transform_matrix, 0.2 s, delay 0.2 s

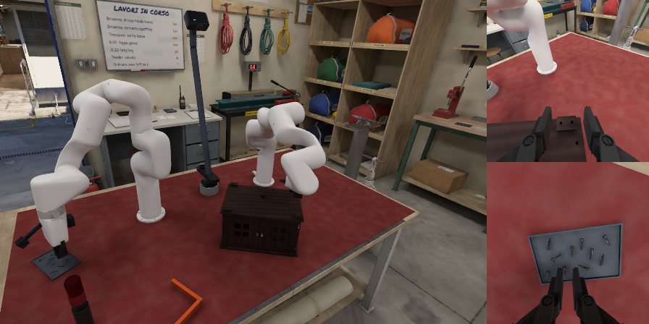R 182 -677 56, 5 -6 -100, -96 -29 -3, 14. L 447 182 223, -67 55 -49, 67 74 -7, 46. Camera 1110 -556 762, -74 52 -42, 55 83 5
right matrix: 0.285 -0.957 0.051 0.182 -0.956 -0.287 -0.056 -0.677 0.068 -0.033 -0.997 0.056; gripper: 0.014
left matrix: -0.324 0.669 -0.669 0.447 0.381 0.740 0.555 0.182 0.866 -0.075 -0.495 0.223; gripper: 0.046

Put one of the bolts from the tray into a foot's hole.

right matrix: 0.276 -0.956 0.097 0.189 -0.945 -0.288 -0.154 -0.679 0.175 -0.049 -0.983 0.044
left matrix: -0.181 0.802 -0.569 0.420 0.724 0.501 0.475 0.239 0.666 -0.326 -0.671 0.248
